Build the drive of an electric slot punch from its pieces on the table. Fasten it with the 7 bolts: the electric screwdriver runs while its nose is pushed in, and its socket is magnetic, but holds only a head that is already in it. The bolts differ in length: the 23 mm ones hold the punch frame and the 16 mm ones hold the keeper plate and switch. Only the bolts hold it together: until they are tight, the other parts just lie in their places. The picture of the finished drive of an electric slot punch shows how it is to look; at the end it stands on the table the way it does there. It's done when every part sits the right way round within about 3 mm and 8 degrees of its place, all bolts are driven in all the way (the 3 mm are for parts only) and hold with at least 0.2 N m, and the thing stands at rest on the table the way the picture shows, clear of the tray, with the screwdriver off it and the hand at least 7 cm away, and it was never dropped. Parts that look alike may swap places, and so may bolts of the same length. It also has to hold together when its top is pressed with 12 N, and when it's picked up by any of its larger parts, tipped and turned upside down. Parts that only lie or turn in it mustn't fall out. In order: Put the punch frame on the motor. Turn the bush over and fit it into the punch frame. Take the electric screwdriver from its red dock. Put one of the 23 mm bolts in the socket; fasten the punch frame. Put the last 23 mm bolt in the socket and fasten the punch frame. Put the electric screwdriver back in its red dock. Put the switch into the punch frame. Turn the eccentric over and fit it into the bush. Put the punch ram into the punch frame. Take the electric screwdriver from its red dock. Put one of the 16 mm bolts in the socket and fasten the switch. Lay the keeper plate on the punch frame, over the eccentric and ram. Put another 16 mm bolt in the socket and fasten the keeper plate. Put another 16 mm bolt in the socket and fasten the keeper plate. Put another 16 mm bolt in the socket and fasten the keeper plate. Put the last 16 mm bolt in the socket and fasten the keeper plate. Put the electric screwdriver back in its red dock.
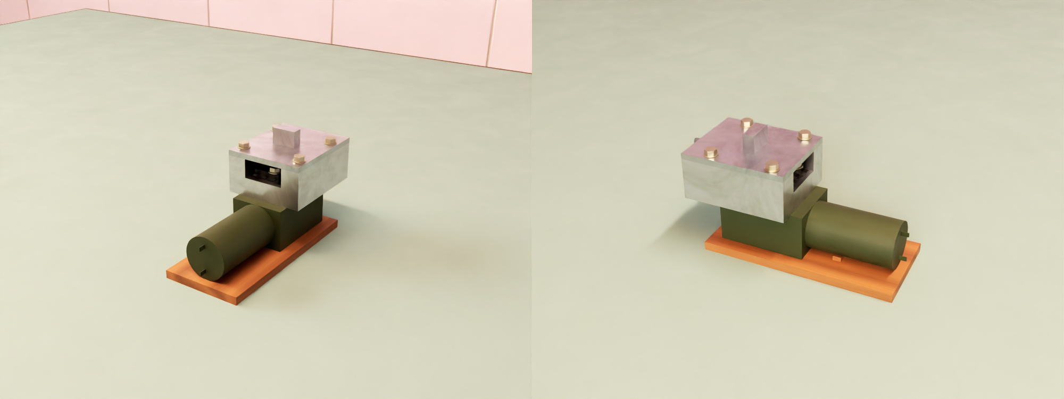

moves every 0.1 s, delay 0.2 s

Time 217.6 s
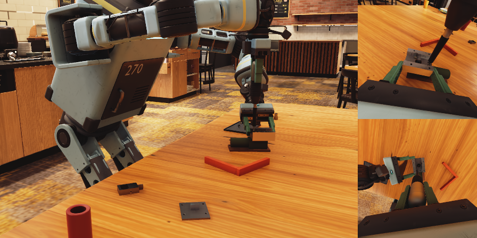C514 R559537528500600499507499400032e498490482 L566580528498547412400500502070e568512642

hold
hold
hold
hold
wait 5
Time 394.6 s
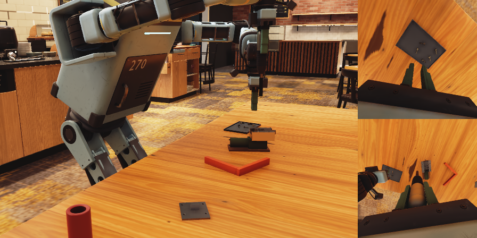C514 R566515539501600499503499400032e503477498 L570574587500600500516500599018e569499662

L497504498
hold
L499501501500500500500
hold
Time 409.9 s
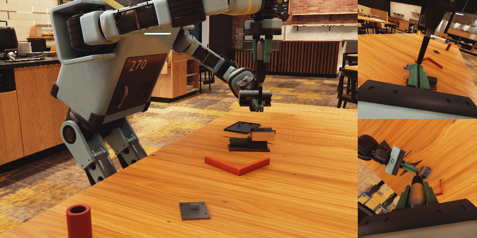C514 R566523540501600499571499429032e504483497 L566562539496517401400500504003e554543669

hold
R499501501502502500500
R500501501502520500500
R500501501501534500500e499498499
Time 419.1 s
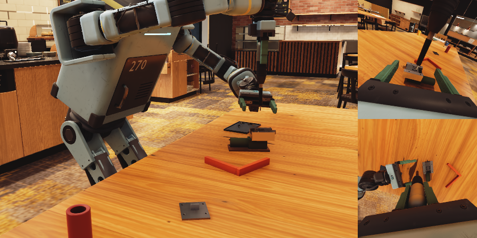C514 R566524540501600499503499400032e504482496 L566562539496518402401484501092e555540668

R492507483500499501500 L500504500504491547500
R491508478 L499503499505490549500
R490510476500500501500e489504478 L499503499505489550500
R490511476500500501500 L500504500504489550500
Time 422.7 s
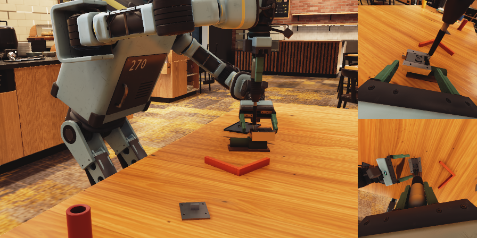C514 R559535524499600499505499400032e496489481 L565579529495547412400500505092e553549654

L500500499500499500460
L500500500500500500460
L500500500500500500460
L500500500500500500490
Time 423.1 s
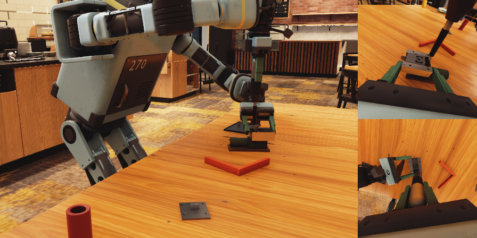C514 R559536524499600499505499400032e496489481 L565579528496547412400500505070e553550653

L500500500500500500490
L500500500500500500490
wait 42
R500500500
R499502500
R498504500
R499504500
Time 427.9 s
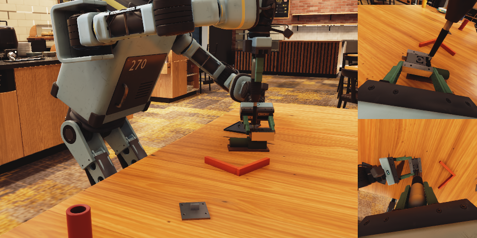C514 R559536524499600499505499400032e496489481 L565579528496547412400500505070e553550653

R499504500
R499503500
R500502500
hold
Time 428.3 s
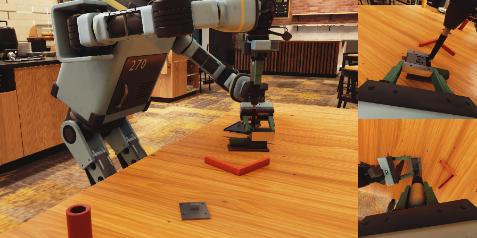C514 R558538524499600499505499400032e496490480 L565579528496547412400500505070e553550653

R501502501
hold
R500502500
hold
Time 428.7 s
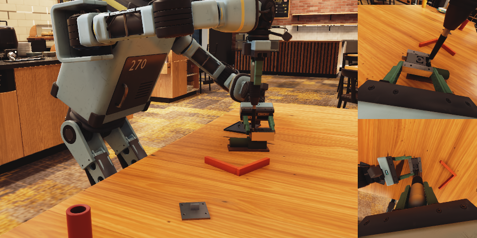C514 R558538524498600499505499400032e496490481 L565579528496547412400500505070e553550653

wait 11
R500501500
R500500500
R500499500
hold
R500501500
R500502500
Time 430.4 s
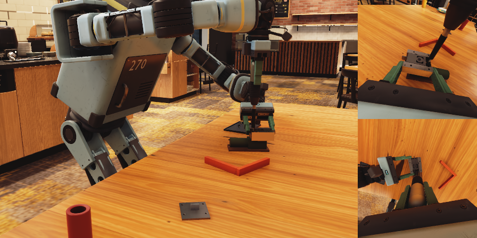C514 R558538524499600499505499400032e496490481 L565579528496547412400500505070e553550653

R500503500
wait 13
R500501500
hold
R499499500
R499498500
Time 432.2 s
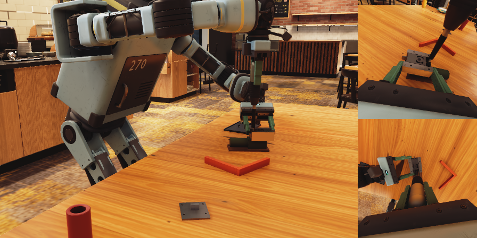C514 R558538524499600499505499400032e496490480 L565579528496547412400500505070e553550653

R500500500
R500502500
R500502500
R500501500
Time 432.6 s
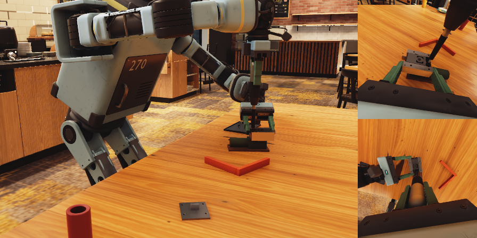C514 R558539524499600499505499400032e496491480 L565579528496547412400500505070e553550653

hold
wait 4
R500500500
R500502500
R500504500
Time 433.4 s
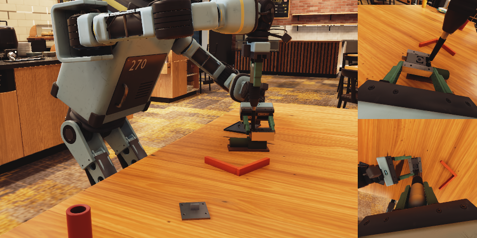C514 R558539524499600499505499400032e496491480 L565579528496547412400500505070e553550653

R501505501
R502506501
R501509501
R501507500
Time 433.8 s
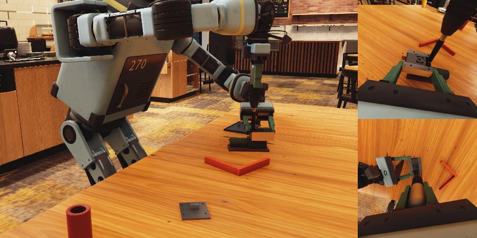C514 R558540524499600499505499400032e496492480 L565579528496547412400500505070e553550653

R500506500
R500506500
hold
hold
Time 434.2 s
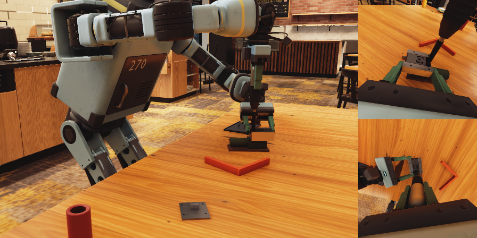C514 R559542524498600499505499400032e496492481 L565579528496547412400500505070e553550653

hold
hold
hold
hold
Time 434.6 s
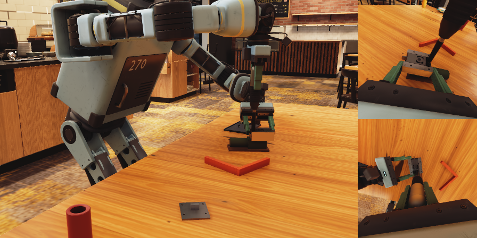C514 R559542524498600499505499400032e496492481 L565579528496547412400500505070e553550653

hold
hold
hold
R501505500
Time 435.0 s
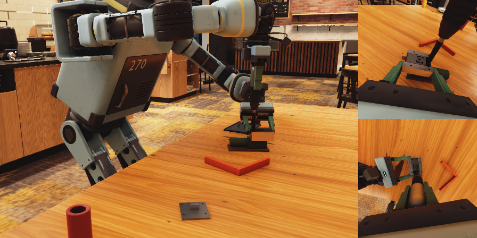C514 R559542524498600499505499400032e496492481 L565579528496547412400500505070e553550653

hold
R500505500
hold
R500505500
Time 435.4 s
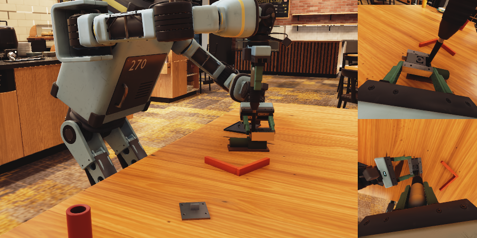C514 R559542524498600499505499400032e496493481 L565579528496547412400500505070e553550653

hold
hold
R500505500
hold
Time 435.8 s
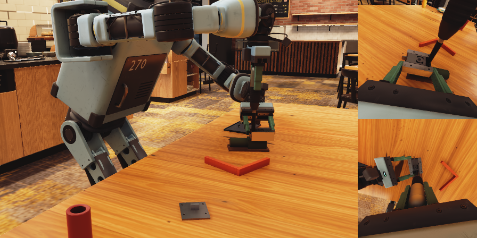C514 R559542524498600499505499400032e496493481 L565579528496547412400500505070e553550653

R500505500
hold
R501505500
hold
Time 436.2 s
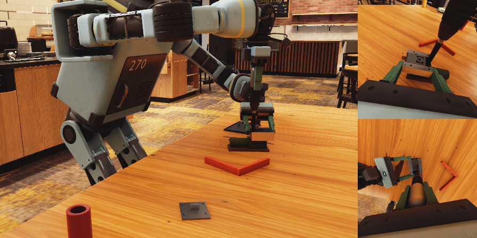C514 R559542524499600499505499400032e496493481 L565579528496547412400500505070e553550653

R500505500
hold
R500505500
hold
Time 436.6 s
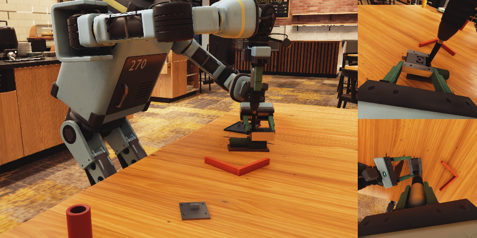C514 R559543524498600499505499400032e496493481 L565579528496547412400500505070e553550653

hold
R500505500
hold
R500505500
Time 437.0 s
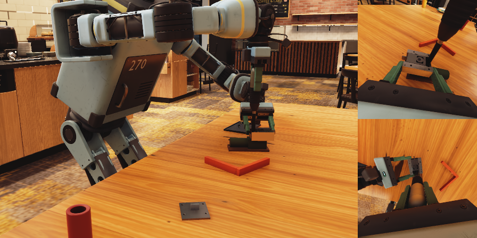C514 R559543524498600499505499400032e496493481 L565579528496547412400500505070e553550653

hold
hold
R501506500
hold
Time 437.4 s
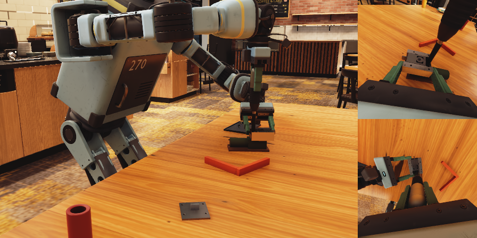C514 R558543524499600499505499400032e496493481 L565579528496547412400500505070e553550653

R500505501
hold
hold
hold
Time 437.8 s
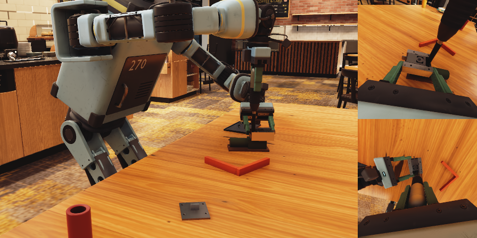C514 R559543524498600499505499400032e496493481 L565579528496547412400500505070e553550653

hold
hold
hold
hold
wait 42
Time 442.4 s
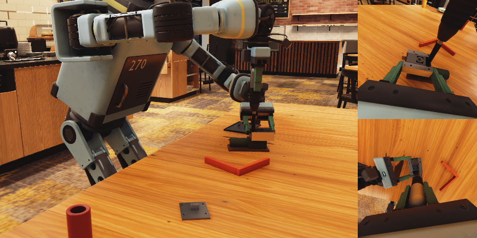C514 R559543524498600499505499400032e496493481 L565579528496547412400500505070e553550653

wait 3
R500503500
R500500500
R500496500
R500490500
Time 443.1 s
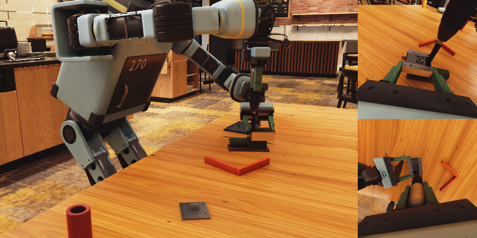C514 R559543524499600499505499400032e496493481 L565579528496547412400500505070e553550653

R500483500500500500500 L500500500500500500520
R499474498500501500500
R497473495 L500499502
R490478484500505500500 L500497508
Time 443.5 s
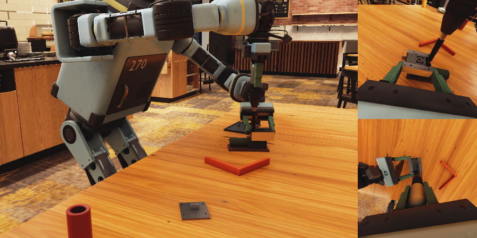C514 R558537524498600499505499400032e496490481 L565579528496547412400500505081e553550653

R480487473500509500500e480493475 L500494514501500500500
R473492466500511499500 L500488517502501497500e503490516
R470494462500512500500 L500483517505504494460
R470493460500513500500 L500479504511509486460
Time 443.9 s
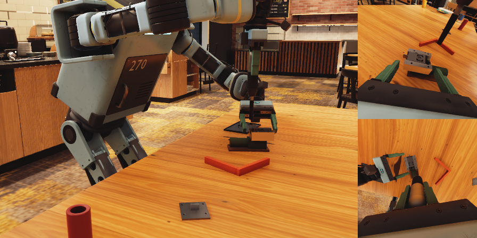C514 R552530516499600499495499400032e488486471 L565577533496548412400500505090e554548658

R471496459500513500500 L497484490518515479460
R473493458500512499500 L497482483521519476500
R473495459500512500500 L496486484523521477500
R472495461500513500500 L495489485523524479500
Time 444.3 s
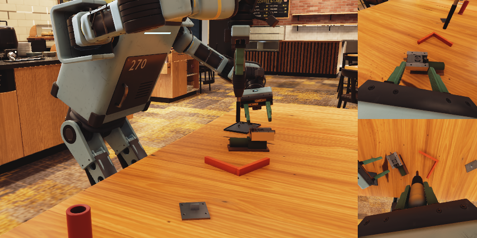C514 R541527500500600499478499402032e476486461 L565570534496561421404518519051e559541654

R473494462500512500500e463499482 L495491485523526481500e515464447
R476495465500510500500 L495494484523527483500
R480496471500509500500 L495496483523528485500
R486498481500506500500 L495498484523529488500
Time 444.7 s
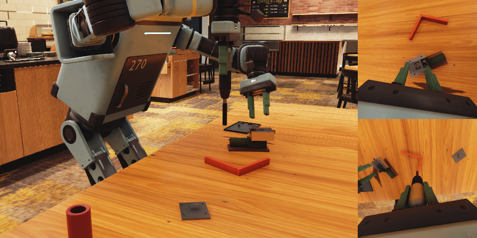C514 R527525481500600499458500409032e456487451 L563564526497588452432534565040e568523626

R493499490500503500500 L496500485522529491500
R497499497 L497502487520526494500
L498504490517522496500
L498503493511515498500
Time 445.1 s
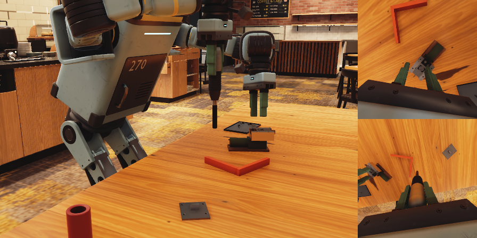C514 R522524473500600499451500413032e451488449 L561564519499599485472514595040e563513602

L499502496506509499500
L500501499502504500500
L500500500
hold
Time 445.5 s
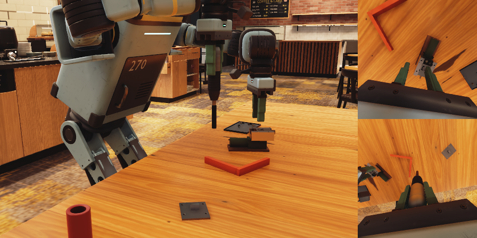C514 R522524474500600499451500413032e451488449 L560565516500600500493500600040e558511594

R500499500
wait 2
B500497500
B500494500
B500491500
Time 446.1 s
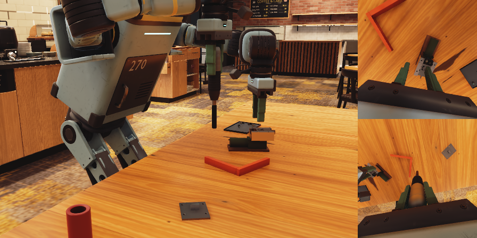C514 R522524474500600499452500413032e450488449 L560565516500600500493500600040e558511593

B500488500
B500485500
B500482500
B500480500
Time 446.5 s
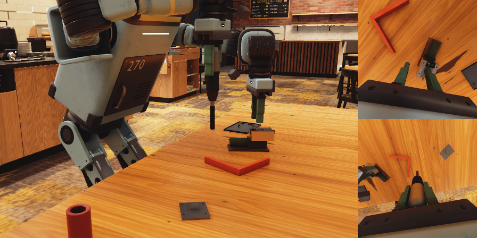C514 R520524470500600499452500413032e448488444 L558565513500600500493500600040e556511589

B500477500
B500474500
B501472500
B501470500
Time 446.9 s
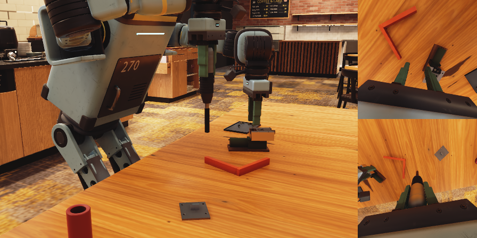C514 R516524463500600499452500413032e445488438 L554565505500600500493500600040e552511583

B500468500
B500467500
B500465500
B500464500
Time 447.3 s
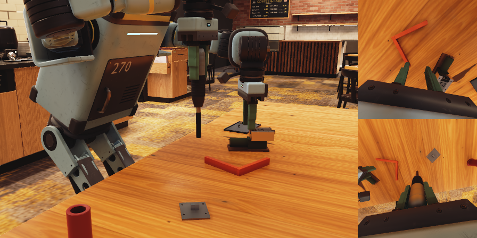C514 R509524449500600499452500413032e437488423 L547565492500600500493500600040e544511568

B500463500
B500462500
B500461500
B501461500
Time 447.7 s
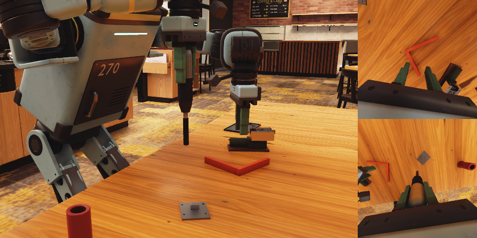C514 R501524435500600499452500413032e429488409 L539565478500600500493500600040e536511553

B501462500
B500462500
B500462500
B500462500
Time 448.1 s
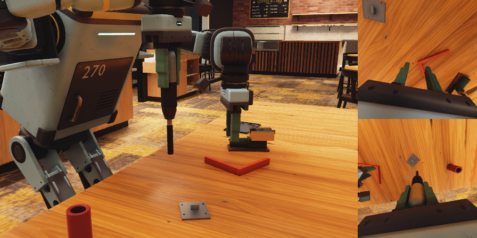C514 R493525420500600499452500413032e421488393 L531565463500600500493500600040e528511538

B500464500
B500465500
B501467500
L500500500 B501468500
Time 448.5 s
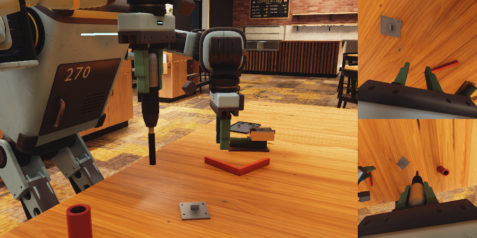C514 R485525405500600500452500413032e413488379 L523565448500600500493500600040e520511524

B500470500
B500472500
B500475500
B500477500
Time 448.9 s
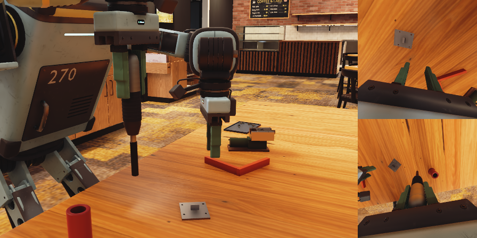C514 R478525393500600500452500413032e406488367 L517565436500600500493500600040e514511512

B500480500
B500483500
B500485500
B500488500
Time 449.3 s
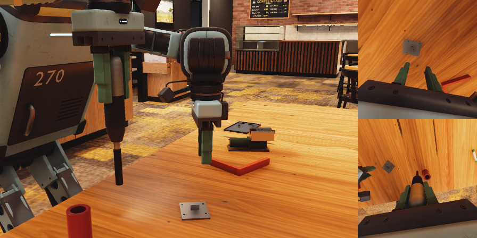C514 R474524385500600499452500413032e403488361 L512565428500600500493500600040e510511506

B500491500
B500495500
B500498500
hold
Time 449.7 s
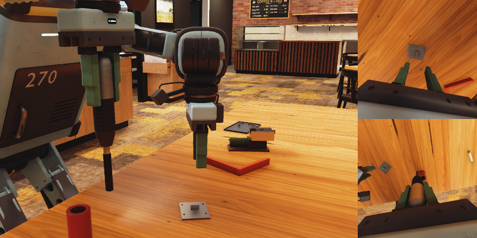C514 R471525380500600500452500413032e400488356 L510565423500600500493500600040e507511500

hold
hold
hold
hold
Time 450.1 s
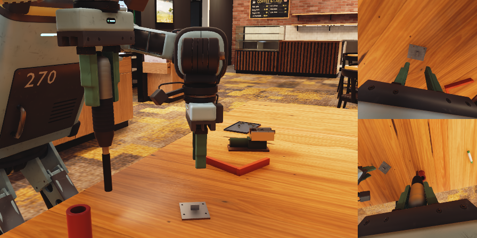C514 R471524380500600499452500413032e400488356 L510565423500600500493500600040e507511500

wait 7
L500506500
L500514501
L501519501
L503519501
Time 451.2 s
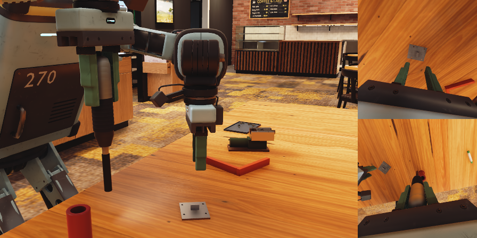C514 R471524380500600499452500413032e400488356 L510567423500600500493500600040e507511500

L502513500
L500505500
hold
hold
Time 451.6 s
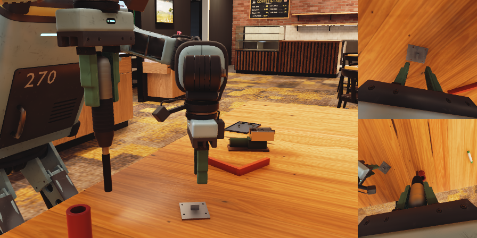C514 R471524380500600499452500413032e400488356 L510574423500600500493500600040e506515500

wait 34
L500501500500499500486
L499502500
L498506500
L496513499
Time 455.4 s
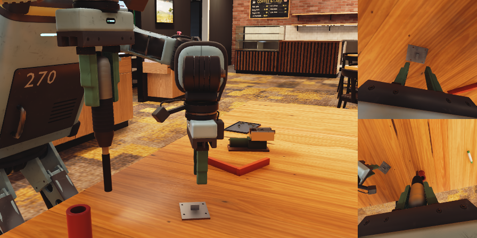C514 R471524380500600499452500413032e400488356 L510574423500600500492500600029e506516500

L495518497
L494521496
L495522498
L497520499
